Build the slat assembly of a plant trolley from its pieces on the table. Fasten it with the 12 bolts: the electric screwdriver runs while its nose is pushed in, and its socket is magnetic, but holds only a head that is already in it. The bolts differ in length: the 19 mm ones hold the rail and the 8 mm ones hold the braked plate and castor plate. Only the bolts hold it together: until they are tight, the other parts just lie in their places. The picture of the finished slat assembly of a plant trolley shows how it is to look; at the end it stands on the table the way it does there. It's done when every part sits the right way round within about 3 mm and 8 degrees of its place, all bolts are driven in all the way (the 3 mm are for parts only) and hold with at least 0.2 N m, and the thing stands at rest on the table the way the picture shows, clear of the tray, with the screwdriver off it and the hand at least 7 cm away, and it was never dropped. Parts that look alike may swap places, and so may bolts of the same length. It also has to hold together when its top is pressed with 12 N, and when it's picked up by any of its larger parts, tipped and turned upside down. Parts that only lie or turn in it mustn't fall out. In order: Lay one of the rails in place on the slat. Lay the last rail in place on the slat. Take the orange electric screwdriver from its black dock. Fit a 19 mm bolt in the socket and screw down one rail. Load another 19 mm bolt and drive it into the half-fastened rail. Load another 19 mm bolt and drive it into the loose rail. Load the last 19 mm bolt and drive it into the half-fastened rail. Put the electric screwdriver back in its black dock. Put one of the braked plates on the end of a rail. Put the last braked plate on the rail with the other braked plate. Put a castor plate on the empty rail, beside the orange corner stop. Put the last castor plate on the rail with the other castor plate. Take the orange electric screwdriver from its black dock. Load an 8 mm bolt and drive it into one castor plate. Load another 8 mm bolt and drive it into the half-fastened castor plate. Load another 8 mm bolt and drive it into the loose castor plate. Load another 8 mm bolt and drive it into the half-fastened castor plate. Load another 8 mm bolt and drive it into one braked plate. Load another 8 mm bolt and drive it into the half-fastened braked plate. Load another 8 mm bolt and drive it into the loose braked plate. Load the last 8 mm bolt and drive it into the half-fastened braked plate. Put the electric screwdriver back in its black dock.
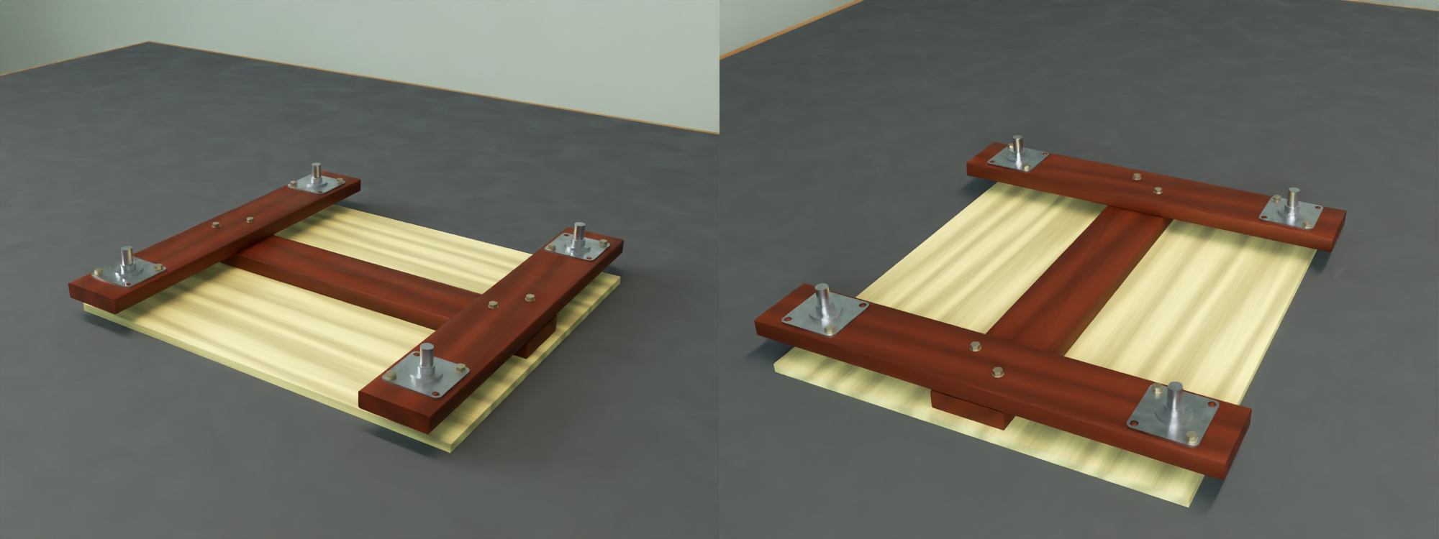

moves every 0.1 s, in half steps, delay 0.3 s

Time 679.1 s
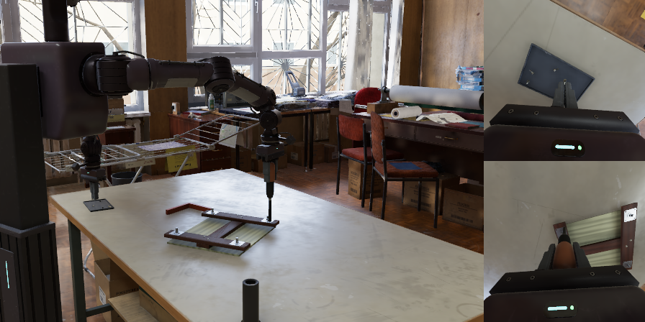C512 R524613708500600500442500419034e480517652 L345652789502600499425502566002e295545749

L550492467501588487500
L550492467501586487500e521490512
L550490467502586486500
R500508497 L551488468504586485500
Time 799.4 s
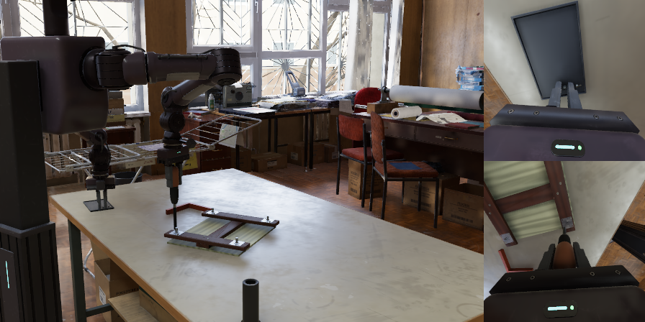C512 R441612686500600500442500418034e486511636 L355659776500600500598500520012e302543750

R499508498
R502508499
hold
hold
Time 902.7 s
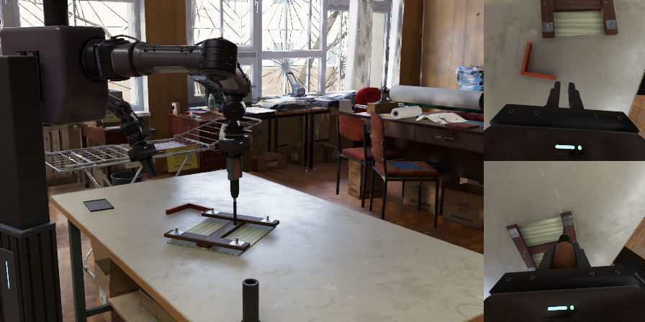C512 R493599662500600500445500417034e483504593 L413621755543586471443501418016e321520759

hold
hold
hold
hold
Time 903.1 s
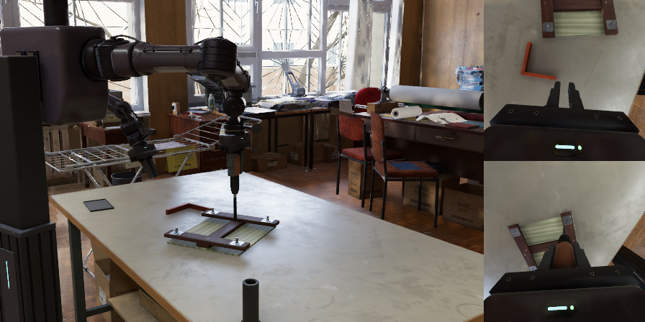C512 R493596662500600500444500417034e483504592 L413621755543586471443501418016e321520759

B498496497
B495488493
B490479487
B486471482
B483464477
B480457474
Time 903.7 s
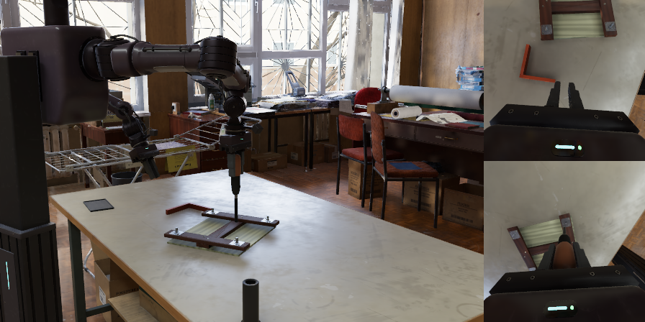C512 R494596659501600499444500417034e483504589 L415622753543586471442501418016e323520757

B478452471
B476448468
B474446465
B472444464
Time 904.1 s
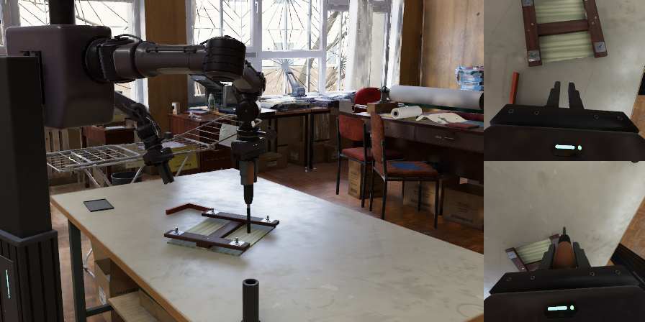C512 R505596629500600500437500422034e488504565 L434621729540586468436501423016e340519744

B472444464
B473444465
B474446466
B476450469
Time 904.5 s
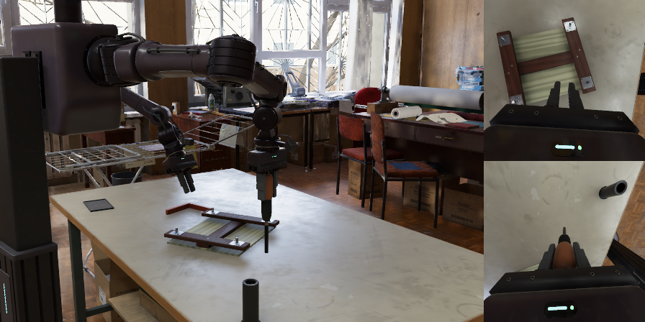C512 R516597589500600500429500429034e492504528 L456621696536586463428501431016e364519721

B478454472
B481460475
B484467479
B488474483
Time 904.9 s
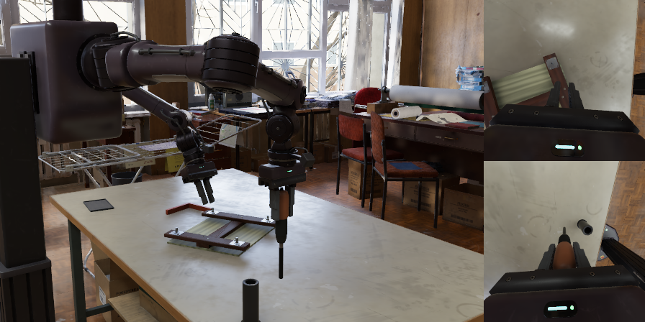C512 R523597549500600500422500437034e492504491 L474621662532586460421501438016e385519696

B492481488
B496490494
hold
hold
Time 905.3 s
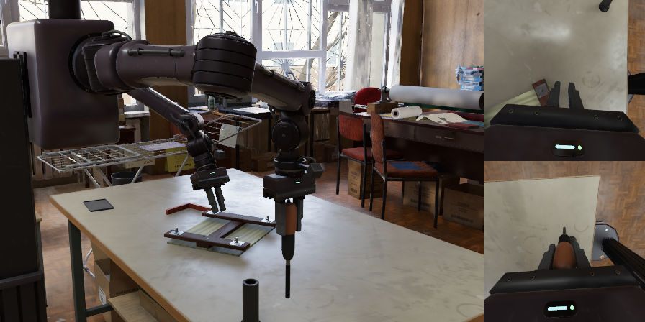C512 R524597527500600500419500442034e490504467 L482621643530586458418501443016e397520679

hold
hold
hold
hold
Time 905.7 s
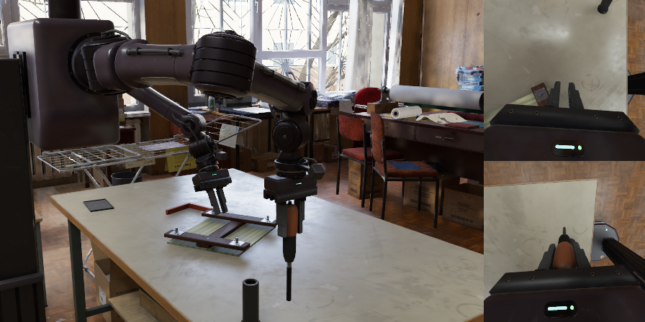C512 R524596525500600500418500442034e490504463 L483622640529586458417501444016e399520676

hold
hold
hold
hold
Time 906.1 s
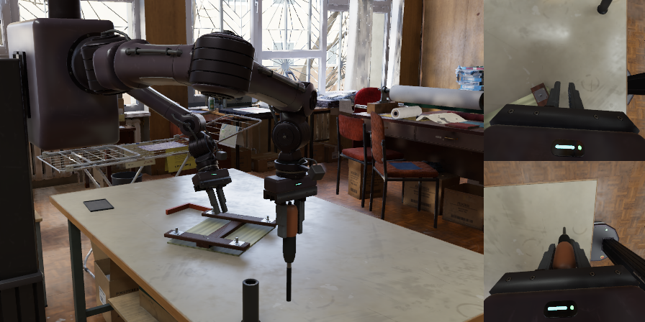C512 R524597523500600500418500442034e489504463 L483621639529586458417501444016e399519676

hold
hold
hold
R492488504500498500500
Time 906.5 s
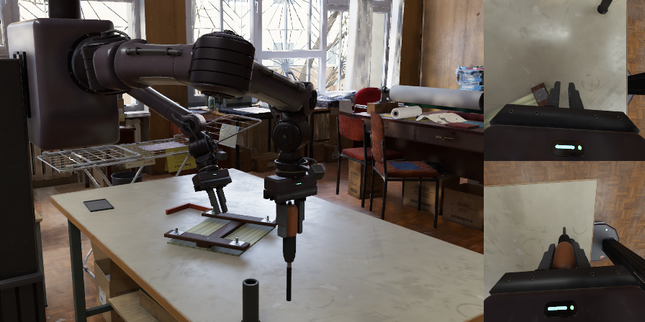C512 R524596524500600500418500442034e490504463 L483621640529586458417501444016e399520676

R486476510500494500500 L497498501
R478458519500488500500
R467444528500480500500
R454446541500476500500
